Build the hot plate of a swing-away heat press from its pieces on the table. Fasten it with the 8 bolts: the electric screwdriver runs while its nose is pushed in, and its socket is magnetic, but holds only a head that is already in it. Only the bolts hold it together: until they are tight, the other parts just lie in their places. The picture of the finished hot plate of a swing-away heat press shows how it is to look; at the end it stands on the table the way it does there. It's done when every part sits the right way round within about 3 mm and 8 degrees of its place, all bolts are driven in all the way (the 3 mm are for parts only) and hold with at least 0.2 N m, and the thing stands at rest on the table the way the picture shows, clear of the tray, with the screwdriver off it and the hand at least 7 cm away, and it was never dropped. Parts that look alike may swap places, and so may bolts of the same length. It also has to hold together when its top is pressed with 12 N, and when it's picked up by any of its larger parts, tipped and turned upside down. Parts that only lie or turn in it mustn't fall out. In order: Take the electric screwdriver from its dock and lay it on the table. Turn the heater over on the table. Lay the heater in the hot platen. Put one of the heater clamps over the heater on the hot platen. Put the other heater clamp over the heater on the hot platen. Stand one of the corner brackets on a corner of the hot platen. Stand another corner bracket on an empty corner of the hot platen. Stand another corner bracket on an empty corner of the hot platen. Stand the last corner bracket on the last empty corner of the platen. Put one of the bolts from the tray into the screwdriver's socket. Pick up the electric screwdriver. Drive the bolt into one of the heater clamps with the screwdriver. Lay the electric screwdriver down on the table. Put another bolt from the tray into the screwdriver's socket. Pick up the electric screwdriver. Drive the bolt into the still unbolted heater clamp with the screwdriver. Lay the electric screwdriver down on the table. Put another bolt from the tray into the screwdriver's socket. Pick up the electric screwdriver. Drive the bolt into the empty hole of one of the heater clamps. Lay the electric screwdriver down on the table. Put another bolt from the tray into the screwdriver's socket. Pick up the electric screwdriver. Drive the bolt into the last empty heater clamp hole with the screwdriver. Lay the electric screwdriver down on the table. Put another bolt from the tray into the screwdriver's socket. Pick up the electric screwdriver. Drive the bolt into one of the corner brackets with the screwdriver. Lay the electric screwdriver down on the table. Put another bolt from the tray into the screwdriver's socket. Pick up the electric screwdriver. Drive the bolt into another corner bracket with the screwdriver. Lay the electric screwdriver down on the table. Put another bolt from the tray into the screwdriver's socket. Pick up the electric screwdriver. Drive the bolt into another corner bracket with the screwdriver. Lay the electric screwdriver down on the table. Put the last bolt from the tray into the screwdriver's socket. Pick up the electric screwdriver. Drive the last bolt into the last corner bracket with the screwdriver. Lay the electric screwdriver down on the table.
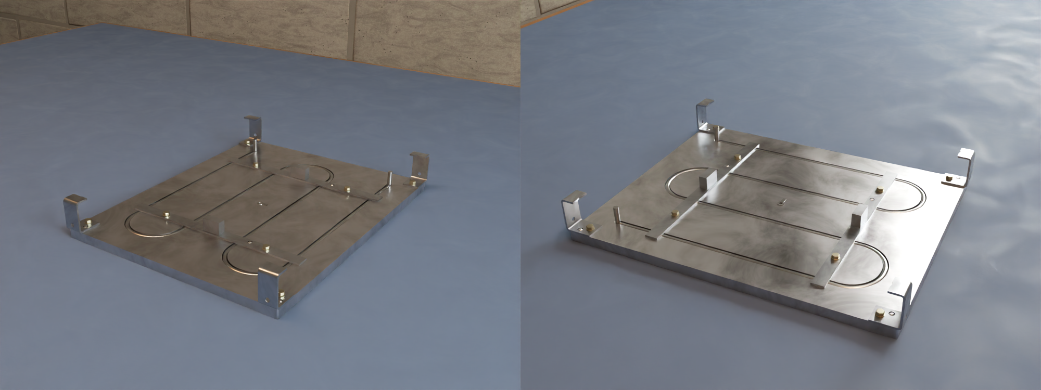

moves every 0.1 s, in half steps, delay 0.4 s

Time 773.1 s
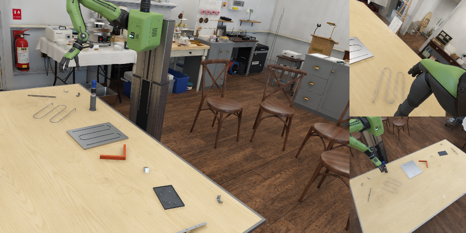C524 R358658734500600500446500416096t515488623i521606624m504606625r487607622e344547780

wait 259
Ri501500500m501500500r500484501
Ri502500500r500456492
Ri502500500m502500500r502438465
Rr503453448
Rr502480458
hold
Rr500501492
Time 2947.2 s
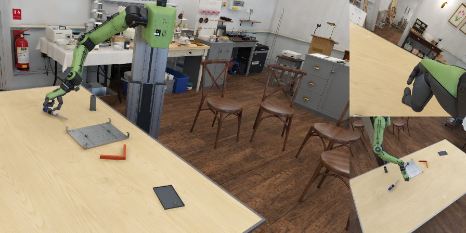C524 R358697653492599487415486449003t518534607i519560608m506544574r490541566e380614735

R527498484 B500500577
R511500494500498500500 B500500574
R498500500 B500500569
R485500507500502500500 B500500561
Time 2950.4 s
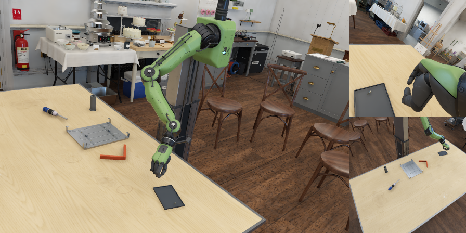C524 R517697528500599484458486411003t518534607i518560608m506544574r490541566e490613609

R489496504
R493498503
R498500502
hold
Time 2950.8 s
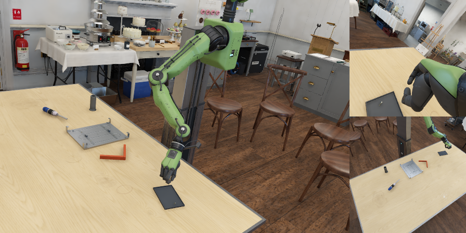C524 R526697522499599485458486411003t518534607i518560608m506544574r490541566e499613602

hold
hold
hold
hold
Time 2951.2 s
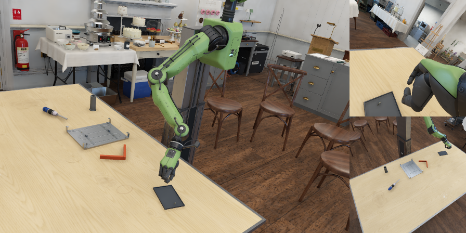C524 R524697522500599484458486411003t518534607i518560608m506544574r490541566e498612601

hold
hold
R500502500
R500512500
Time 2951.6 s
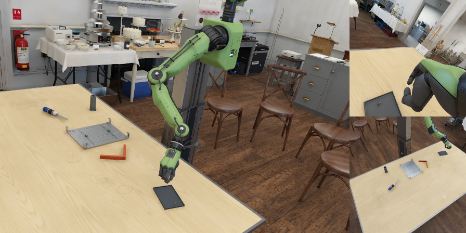C524 R524697522500599484458486411003t518534607i518560608m506544574r490541566e498612602

R500526500e500526500
R502536500e494538497
R500538500e492538497
R500524500
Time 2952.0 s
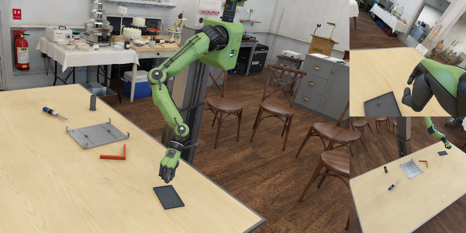C524 R524697522500599484458486411003t518534607i518560608m506544574r490541566e498612602

hold
hold
hold
hold
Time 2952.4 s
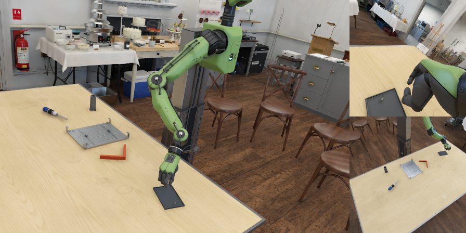C524 R524704522500599485458486411003t518534607i518560608m506544574r490541566e498619602

hold
hold
hold
hold
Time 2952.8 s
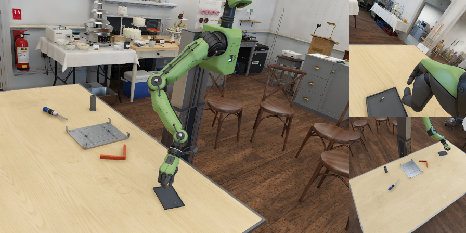C524 R524705522500599485458486411003t518534607i518560608m506544574r490541566e498620602

hold
hold
hold
hold
hold
